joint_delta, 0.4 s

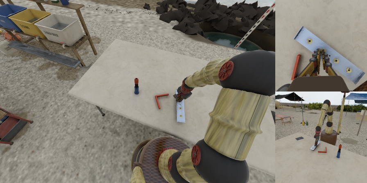R joints 7 8 32 110 -13 24 55, 507 -87 69, 10 -10 -99, -78 -63 -1, 6. Torso joints 146. Base. Camera 45 202 864, 52 8 -85, 16 -99 0

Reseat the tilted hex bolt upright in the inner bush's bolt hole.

R501501501499499500500515
